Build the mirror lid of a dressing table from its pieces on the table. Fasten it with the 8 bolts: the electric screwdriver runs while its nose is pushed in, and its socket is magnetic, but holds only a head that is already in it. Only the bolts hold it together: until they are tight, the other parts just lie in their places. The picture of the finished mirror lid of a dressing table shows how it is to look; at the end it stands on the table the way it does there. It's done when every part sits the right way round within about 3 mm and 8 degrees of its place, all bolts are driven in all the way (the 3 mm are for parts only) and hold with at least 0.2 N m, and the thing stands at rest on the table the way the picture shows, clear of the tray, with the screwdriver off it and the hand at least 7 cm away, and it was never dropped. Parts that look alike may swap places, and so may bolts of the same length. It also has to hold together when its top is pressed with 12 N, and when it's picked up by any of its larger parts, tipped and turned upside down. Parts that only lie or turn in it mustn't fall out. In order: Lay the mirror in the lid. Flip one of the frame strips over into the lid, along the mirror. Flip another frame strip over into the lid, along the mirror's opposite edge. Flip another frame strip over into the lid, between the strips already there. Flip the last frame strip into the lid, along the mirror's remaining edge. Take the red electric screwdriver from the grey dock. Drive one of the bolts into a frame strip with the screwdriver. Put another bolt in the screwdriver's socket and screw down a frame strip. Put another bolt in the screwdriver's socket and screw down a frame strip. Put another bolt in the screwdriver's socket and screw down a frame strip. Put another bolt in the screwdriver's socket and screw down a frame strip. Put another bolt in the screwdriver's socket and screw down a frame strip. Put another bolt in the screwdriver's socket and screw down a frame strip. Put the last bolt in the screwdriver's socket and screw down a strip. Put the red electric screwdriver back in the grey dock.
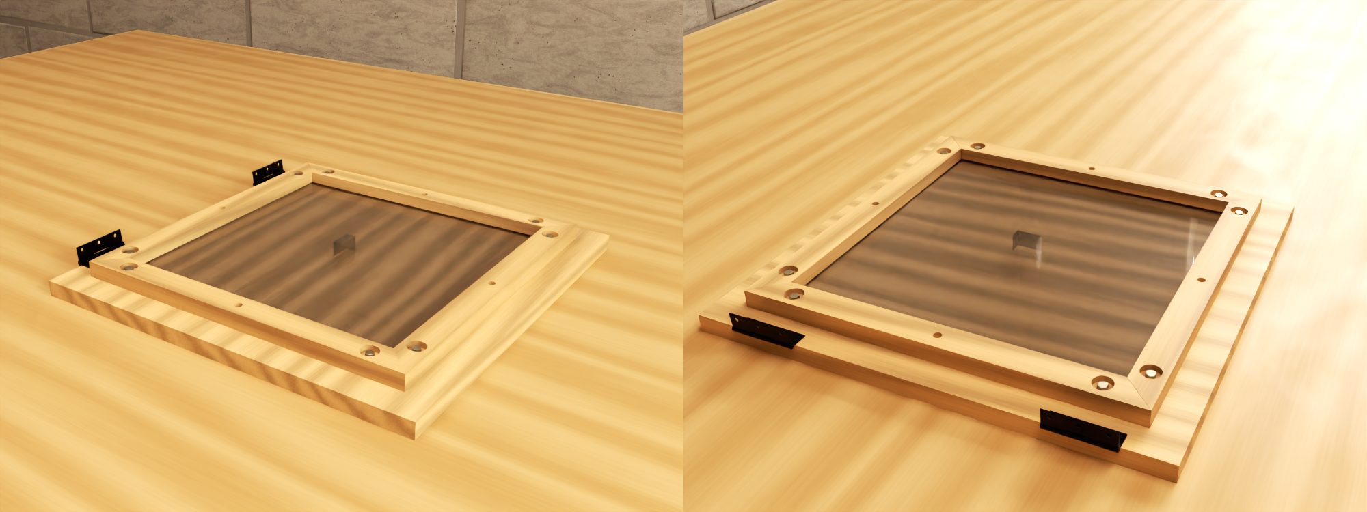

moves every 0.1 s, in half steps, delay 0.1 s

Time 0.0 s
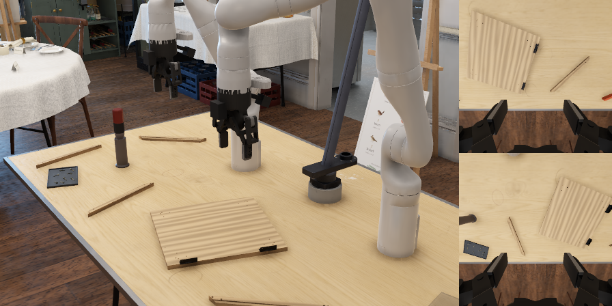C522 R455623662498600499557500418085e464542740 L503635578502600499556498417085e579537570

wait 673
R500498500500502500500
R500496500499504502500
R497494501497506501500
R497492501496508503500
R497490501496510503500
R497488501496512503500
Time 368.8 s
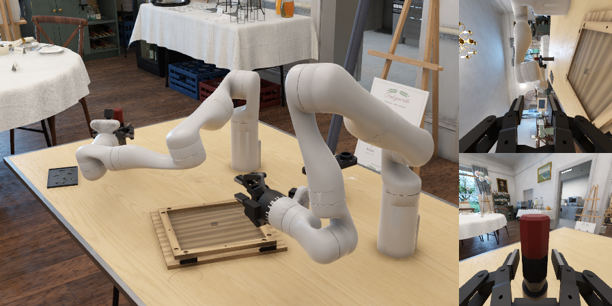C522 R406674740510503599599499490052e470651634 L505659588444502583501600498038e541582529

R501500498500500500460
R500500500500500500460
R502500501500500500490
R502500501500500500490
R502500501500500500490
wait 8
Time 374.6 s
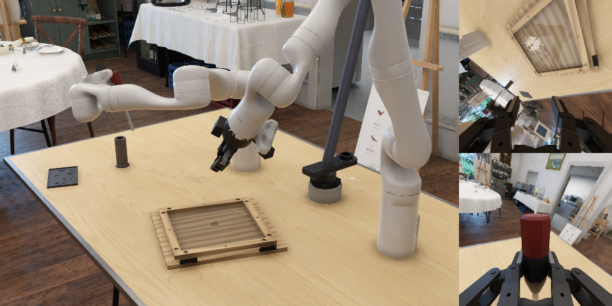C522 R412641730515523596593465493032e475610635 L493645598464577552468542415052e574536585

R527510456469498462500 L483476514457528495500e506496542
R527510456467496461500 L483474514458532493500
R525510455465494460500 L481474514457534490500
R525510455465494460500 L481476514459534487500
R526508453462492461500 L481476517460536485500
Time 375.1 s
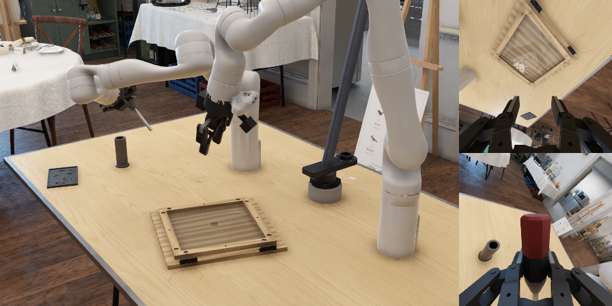C522 R419643717524543587574434512032e477590642 L488637600480594526445511418052e576535595

R530508450461490460500 L482478513461536483500
R529510448460488462500 L483492514465534481500
R528512449460488464500 L488510509471530482500
R527512451460486464500e493458537 L493528508482518488500
R527510451458484465500 L499534502492506493500
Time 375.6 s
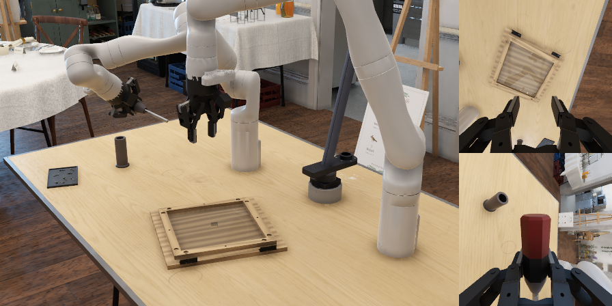C522 R427645704533561572544423546032e476574653 L483634603497600500423498436052e563540604

R530510450457484467500 L501524498499502497500
R531508449456482468500
R529508448457480469500
R528506449457480471500
R527506451456480473500
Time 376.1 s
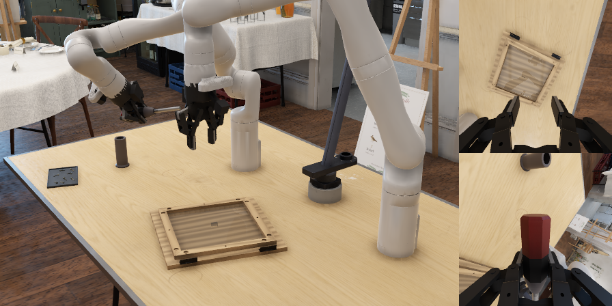C522 R435648690543574552511439578032e475563663 L483638603499600499422498437052e560541605

R527504451454480476500
R527506451454478476500
R527506451453478478500e495478534
R527506451452478480500
R525504450452476483500
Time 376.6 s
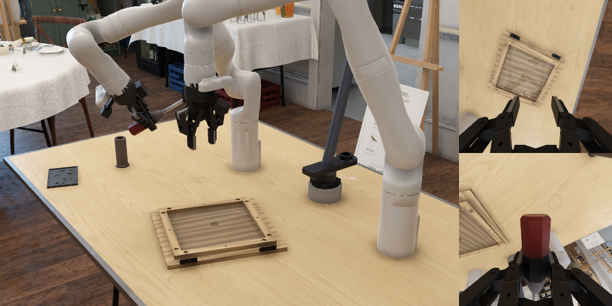C522 R444649676552581526479482596032e473555675 L483638603499600499422498437052e560541605

R525506450451476484500
R526506448450478486500
R526504448450478488500
R526504448451476489500
R525502450450478491500
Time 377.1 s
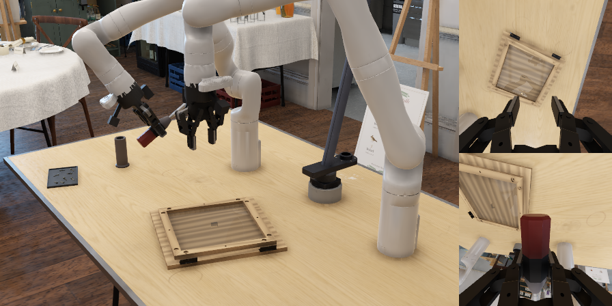C522 R450651664559581505459525588032e471551682 L483638603499600499422498437052e560541605

R525502450449478492500
R526502448447480496500
R526504448449480497500e492494518
R526504453450480500500
R526506453450482500500e473498536
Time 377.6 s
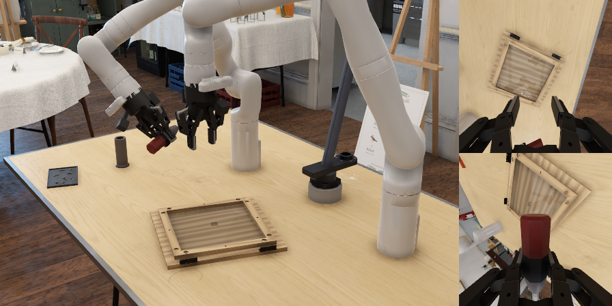C522 R458652649565573479444564552032e468549690 L483638603499600499422498437052e560541605

R525506452449482501500e460498556
R525506452448482503500e452502562
R526506453447484505500e447508562
R525504452446486507500e442516564
R525502450446486507500e434526566
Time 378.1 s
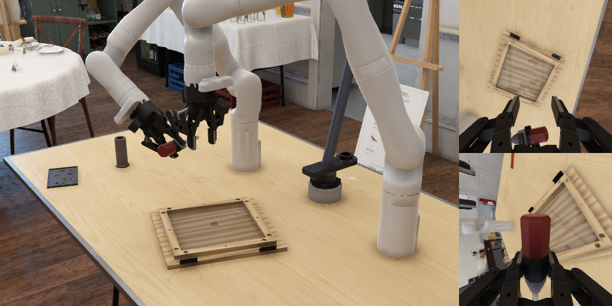C522 R465654636568560457436577506032e455551705 L483638603499600499422498437052e560541605

R525502452446488507500e426538567
R526504453447490509500e420550570
R526504453446492511500e412566572
R527504451445492513500e405588573
R527504451447494514500e397614573
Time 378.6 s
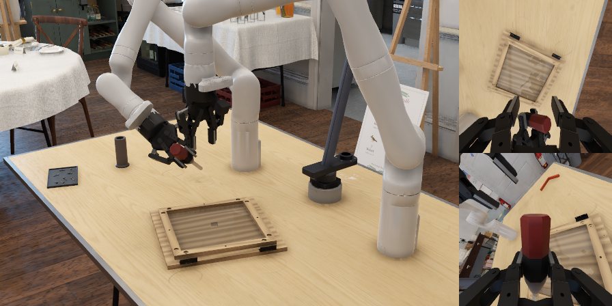C522 R472656624568543441431564467032e438561719 L483638603499600499422498437052e560541605

R529504452447496514500e397642571
R526504453447498514500e400668564
R525502452448498515500e414690553
R523498451447500516500e432702535
R522498453450504516500
